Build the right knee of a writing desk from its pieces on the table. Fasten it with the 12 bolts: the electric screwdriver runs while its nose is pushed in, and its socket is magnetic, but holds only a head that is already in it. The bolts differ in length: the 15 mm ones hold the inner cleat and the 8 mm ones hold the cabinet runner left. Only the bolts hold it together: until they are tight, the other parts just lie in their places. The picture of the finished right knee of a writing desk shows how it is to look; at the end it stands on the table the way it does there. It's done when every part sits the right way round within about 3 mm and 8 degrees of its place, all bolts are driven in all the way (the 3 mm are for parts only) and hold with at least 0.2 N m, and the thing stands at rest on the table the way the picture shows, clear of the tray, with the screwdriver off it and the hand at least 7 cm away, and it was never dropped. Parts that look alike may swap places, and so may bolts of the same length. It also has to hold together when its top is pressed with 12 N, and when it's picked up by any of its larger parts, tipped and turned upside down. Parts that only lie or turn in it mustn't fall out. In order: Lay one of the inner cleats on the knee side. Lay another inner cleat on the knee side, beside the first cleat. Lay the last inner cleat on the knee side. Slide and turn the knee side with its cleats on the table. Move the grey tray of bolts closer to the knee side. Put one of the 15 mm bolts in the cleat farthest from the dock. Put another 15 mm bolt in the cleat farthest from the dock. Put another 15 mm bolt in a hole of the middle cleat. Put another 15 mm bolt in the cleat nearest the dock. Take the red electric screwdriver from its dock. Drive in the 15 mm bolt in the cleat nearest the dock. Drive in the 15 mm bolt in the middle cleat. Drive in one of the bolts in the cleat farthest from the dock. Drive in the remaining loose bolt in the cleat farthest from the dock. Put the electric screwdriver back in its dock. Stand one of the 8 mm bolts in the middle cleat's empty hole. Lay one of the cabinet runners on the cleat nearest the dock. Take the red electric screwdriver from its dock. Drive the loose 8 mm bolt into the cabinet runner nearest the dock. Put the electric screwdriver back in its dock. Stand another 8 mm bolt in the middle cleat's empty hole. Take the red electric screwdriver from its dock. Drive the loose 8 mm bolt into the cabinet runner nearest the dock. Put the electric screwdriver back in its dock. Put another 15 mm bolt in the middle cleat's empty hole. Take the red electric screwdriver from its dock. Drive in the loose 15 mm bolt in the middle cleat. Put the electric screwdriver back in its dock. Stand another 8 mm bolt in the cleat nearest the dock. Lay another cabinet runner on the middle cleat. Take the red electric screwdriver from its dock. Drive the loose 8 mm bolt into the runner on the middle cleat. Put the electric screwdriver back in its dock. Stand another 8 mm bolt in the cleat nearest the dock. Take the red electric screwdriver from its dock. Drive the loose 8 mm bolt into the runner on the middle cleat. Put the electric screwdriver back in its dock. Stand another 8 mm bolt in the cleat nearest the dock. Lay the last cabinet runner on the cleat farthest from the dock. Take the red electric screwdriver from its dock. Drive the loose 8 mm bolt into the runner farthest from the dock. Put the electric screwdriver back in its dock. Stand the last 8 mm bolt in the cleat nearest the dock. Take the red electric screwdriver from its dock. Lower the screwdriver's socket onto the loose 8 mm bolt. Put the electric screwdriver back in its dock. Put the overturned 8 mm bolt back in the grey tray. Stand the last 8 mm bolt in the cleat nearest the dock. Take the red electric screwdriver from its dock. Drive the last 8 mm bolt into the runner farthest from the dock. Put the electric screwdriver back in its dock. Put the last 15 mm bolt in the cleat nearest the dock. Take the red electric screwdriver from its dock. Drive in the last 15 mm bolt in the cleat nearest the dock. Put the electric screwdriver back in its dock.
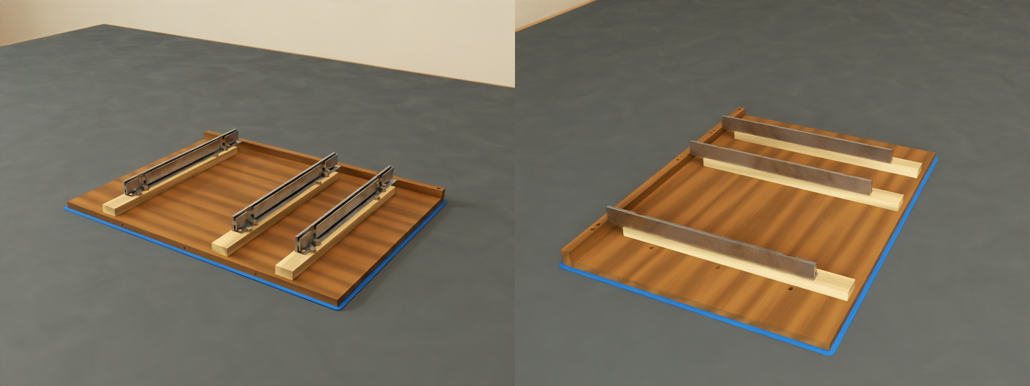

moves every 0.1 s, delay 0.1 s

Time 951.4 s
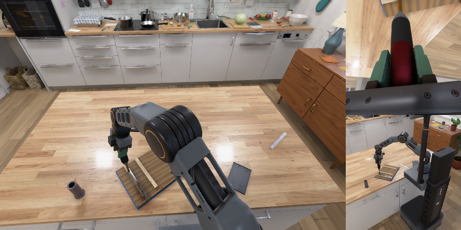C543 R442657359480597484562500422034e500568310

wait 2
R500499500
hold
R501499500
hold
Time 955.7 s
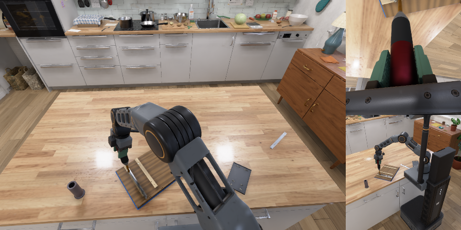C543 R442658359480597484562500422034e500569310

R500504500
hold
hold
hold
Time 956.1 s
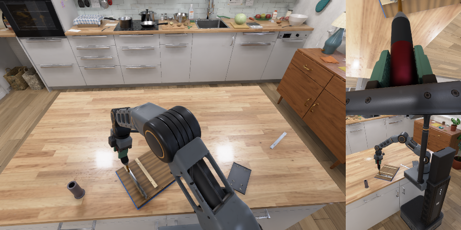C543 R442658359480597484562500422034e499569311

hold
hold
R500504500
hold
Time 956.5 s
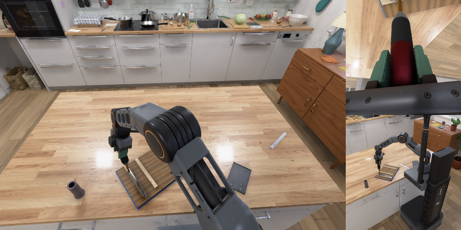C543 R441658359480597484562500422034e499569311

hold
hold
hold
hold
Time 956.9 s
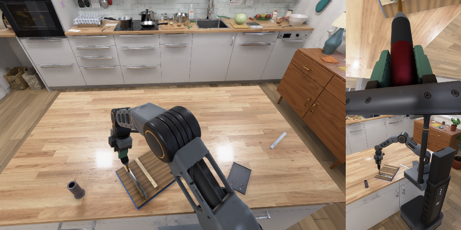C543 R441658359480597484562500422034e499569311

hold
hold
hold
hold
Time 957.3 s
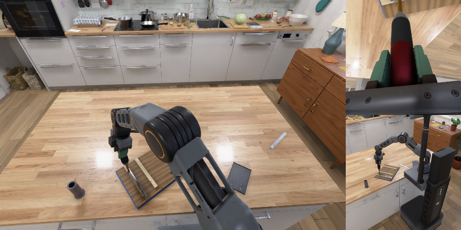C543 R441658359480597484562500422034e499569311

R500503499
hold
R500503499
hold
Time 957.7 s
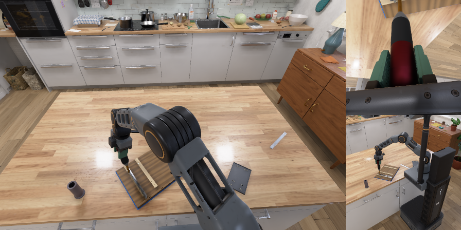C543 R441659359480597485562500422034e499569311

R500503499
hold
R500504499
hold
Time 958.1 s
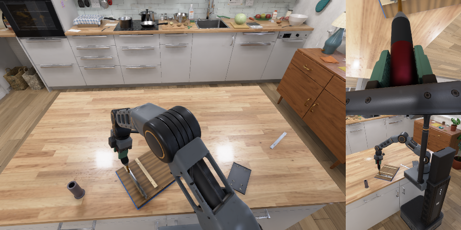C543 R442659359480597485562501422034e499569310

R500503500
hold
R500503500
R500504500
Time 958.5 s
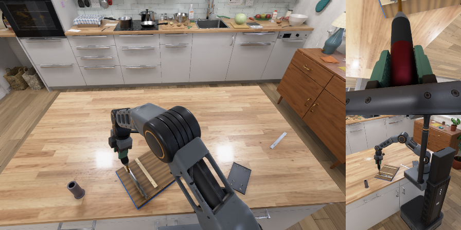C543 R442659359480597484563501422034e499569311

hold
hold
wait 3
R500502499
R500501499
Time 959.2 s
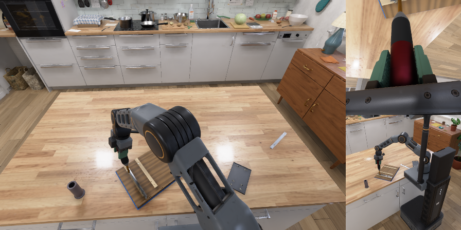C543 R442659359480597484562500422034e499569311

R500501499
R500500500
R500500500
hold
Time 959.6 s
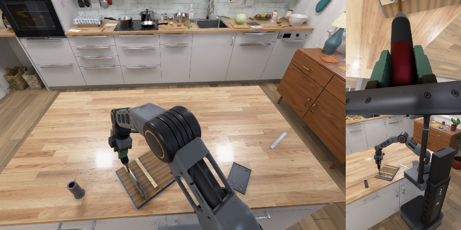C543 R442658359480597485562501422034e499569310

R501501499
hold
hold
R500500500
hold
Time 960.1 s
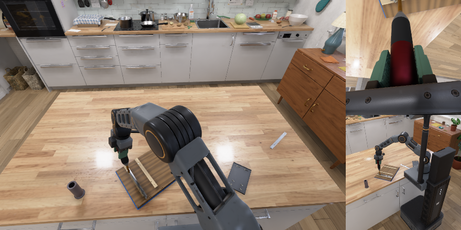C543 R442658359479597485562501422034e500568310

hold
hold
hold
hold
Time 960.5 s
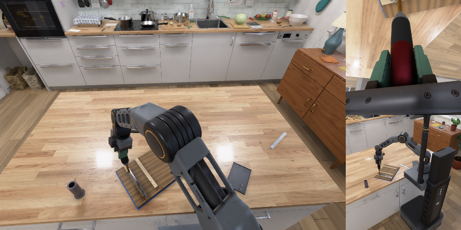C543 R442658359479597485562501422034e500568310

hold
R500499500
R500497500
R500496500
R500495500
R500494500
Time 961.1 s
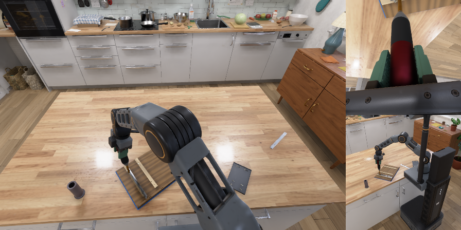C543 R442658359480597485562501422034e500568310

R500494500
R500497500
R500498500
hold
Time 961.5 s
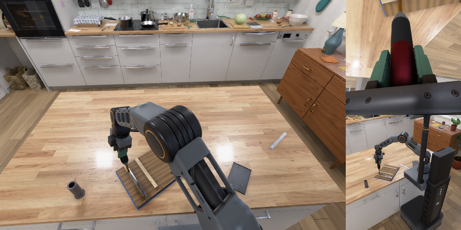C543 R441657359480597484562500422034e500568310

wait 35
R499492500
R497483499
R488479494500501500500
R476480488500502499500
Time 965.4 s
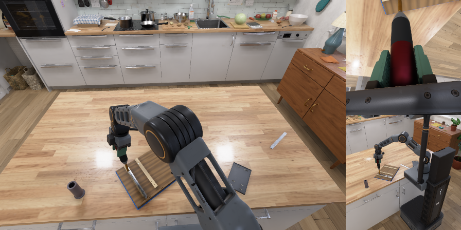C543 R441654359480597484562500422034e500567309

R463482484500506498500
R457482481500511498500
R455481481500515497500
R457480483500517497500
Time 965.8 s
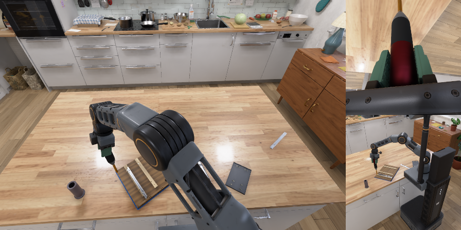C543 R426646352481597486554498416034e494568305

R456481482500519498500
R455481480500521499500
R454480479501520500500
R456481480501518502500
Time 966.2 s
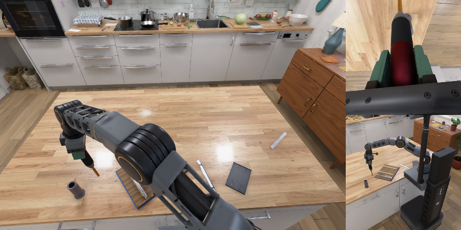C543 R407638344482598491529496404034e485575301

R458485481502514504500
R460491481502510506500
R473501486502505505500
R489510495
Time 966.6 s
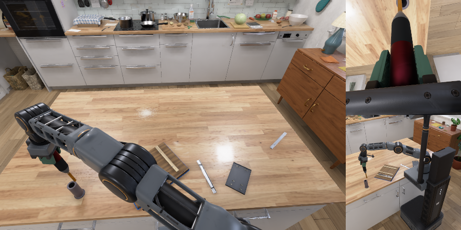C543 R388632335476597498507499400034e475587297

R499509500
hold
R501499500500500500500
R501498500
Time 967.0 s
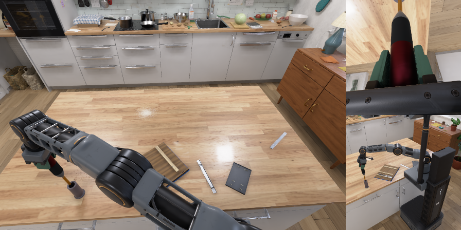C543 R386636334474597499506500400034e474589296

hold
hold
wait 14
R501499500
R501504500
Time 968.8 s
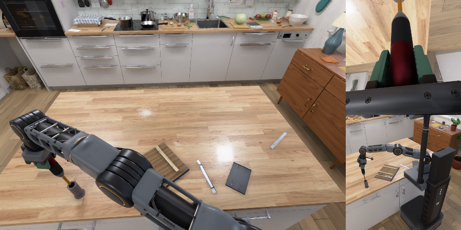C543 R386636334475597499506500400034e474590296

R502511500
R503519500
R502523500
R502528500
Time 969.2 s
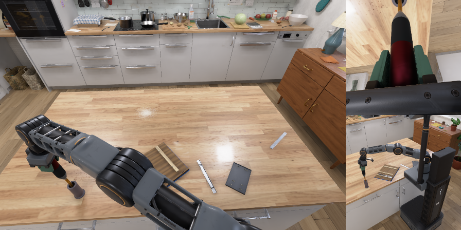C543 R386641334474597499506500400034e474588296

R501532500
R501528500
R500520500
R500514500
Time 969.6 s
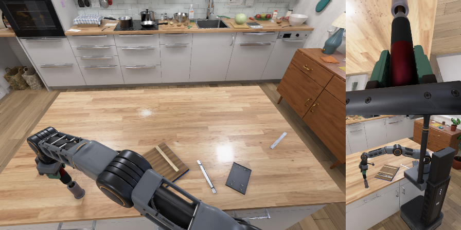C543 R386655334474597499506500400034e474591297

R500512500
R500510500
R501508500
R501503500
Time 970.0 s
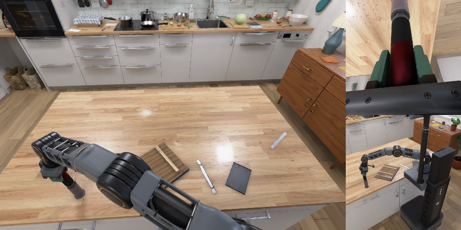C543 R386660334475597499506500400034e473594297

R500500500
hold
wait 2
R500501500500500500521
hold
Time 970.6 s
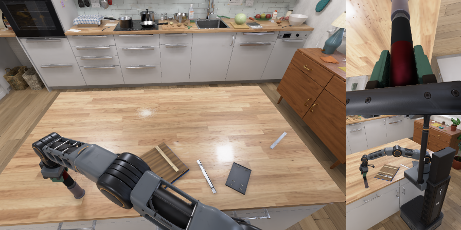C543 R386661334475597499506500400034e472595297

hold
R500501500
hold
hold
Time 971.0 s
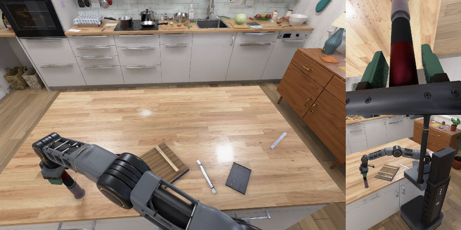C543 R386661334475597499506500400055e472595297

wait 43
R500495500
R500486500
R500475500
R501467499
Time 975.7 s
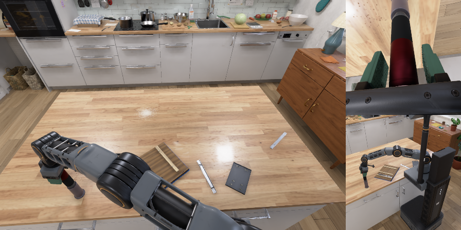C543 R386659334475597499506500400055e473594297

R505466499500499500467
R511468501501498500500
R524479504500497497500
R540494505499495494500
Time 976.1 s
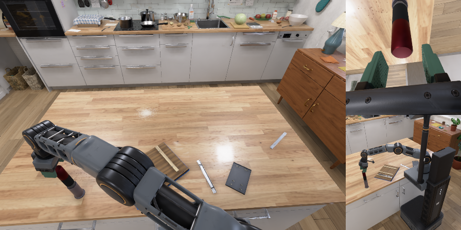C543 R388645334475597499507501400055e476585296

R551503506498494492500
R553504506498494492500
R551504507499493492500
R551504508499492493500
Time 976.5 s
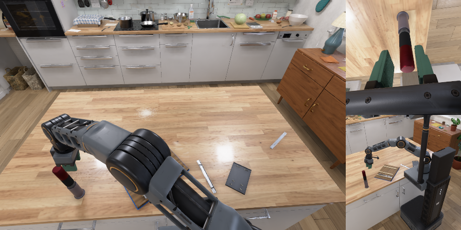C543 R408644336484599496515498401031e485571296

R551504508498492495500
R552504509499491496500
R553505509499490496500
R551505508499490496500
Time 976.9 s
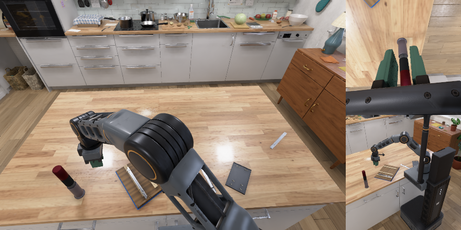C543 R430646340492599493527495404022e495561297

R550506508499490497500
R550507509499490498500
R550507509499490499500
R549507508499490499500
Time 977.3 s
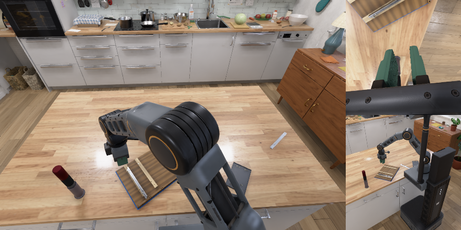C543 R452648344497600491541493409022e505555297

R547508507500490499500
R548509507500490499500
R549510507499491499500
R550509508499491500500
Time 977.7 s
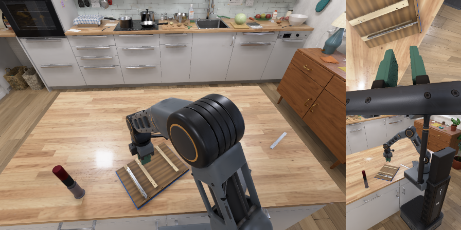C543 R471651347499599490553492416022e514551298

R550510508499491500500
R549512507500492500500
R547514506500492501500
R547515505500492501500
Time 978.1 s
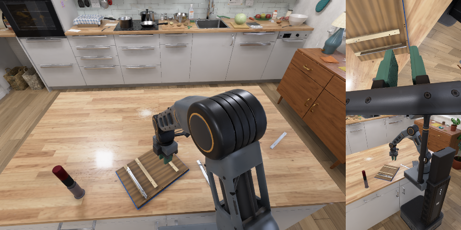C543 R495656350500599488565491425022e522550300

R548516506499493501500
R549516508500493501500
R549516509500493501500
R550517508500494501500
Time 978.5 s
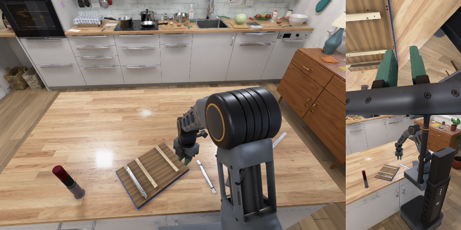C543 R516663353498599488574493433022e530551304

R549516508501495501500
R549516508501495501500
R548515508501495501500
R546516507502495500500
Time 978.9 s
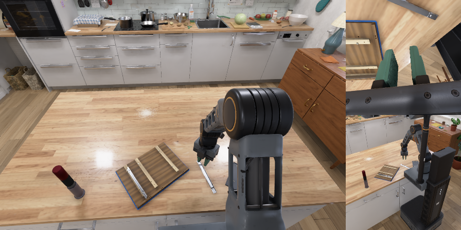C543 R537670356497599488579495439022e539554310

R546517507503495500500
R546517508503496500500
R548517509503496500500
R548518509503497499500
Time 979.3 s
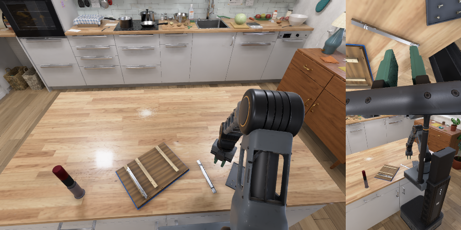C543 R558678359496600491584498445022e550559315

R548519507503498499500
R548520507504498499500
R548520507504498498500
R546518508504499498500
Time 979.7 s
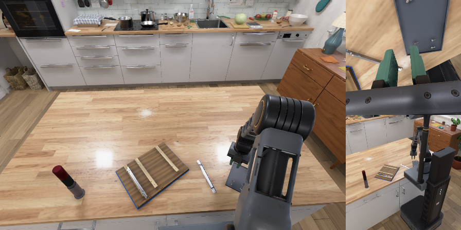C543 R579686362497600496586501449022e562567319

R538514509503500498500
R526510507
R514506504501500499500
R506502502
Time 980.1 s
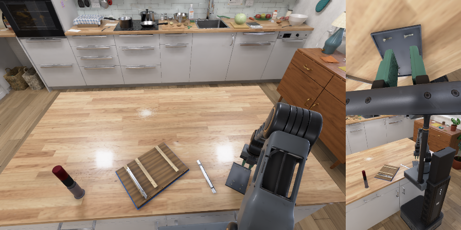C543 R595692365499600499586501450022e571575321

R501500501
hold
hold
hold
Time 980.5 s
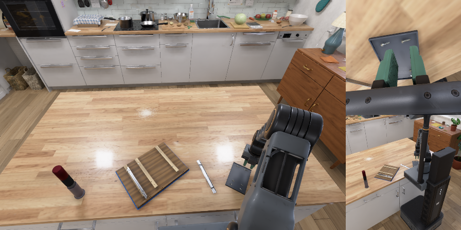C543 R596693366499600500586501450022e572575321

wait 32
R500503499
R499510496
R498517493
R497522490
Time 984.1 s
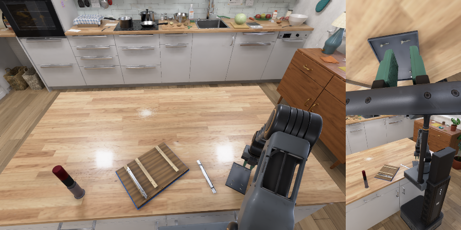C543 R596695365499600500586501450022e572576322

R497522490500501499500
R499518494
R500513498500500500500
R501508500
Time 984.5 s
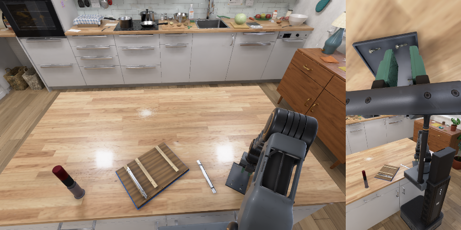C543 R595704362500600500586500449022e574581324

R501504500
hold
hold
hold
hold
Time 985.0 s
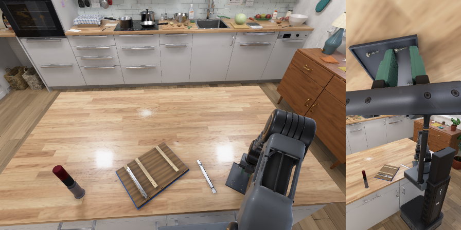C543 R595705362500600500586500449022e574582325

hold
R500504500500500500497
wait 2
R500503500501500501508
R499503501501500501497
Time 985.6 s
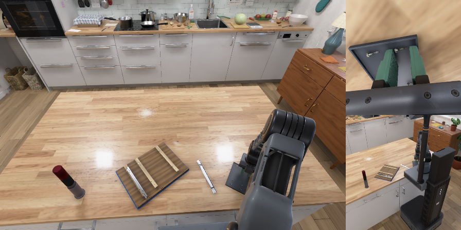C543 R596705362501600500586499449020e574582325

hold
hold
R500503500500500501508
hold
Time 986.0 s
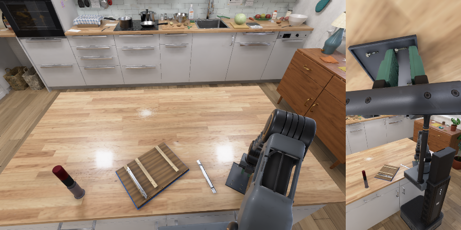C543 R595705362501600500586500449020e574582325

R499504501500500501497
hold
hold
hold
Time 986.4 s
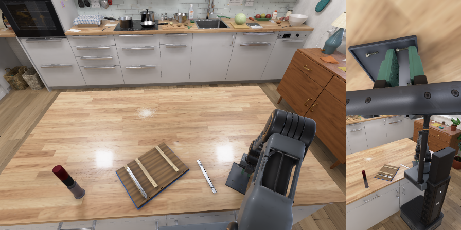C543 R596706362500600500586500449018e574583325

R499503500500500500497
hold
hold
R500503499500500501497
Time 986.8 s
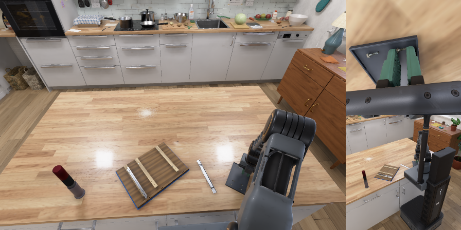C543 R596705362501600501586500449013e574582325

hold
R500503499
hold
hold
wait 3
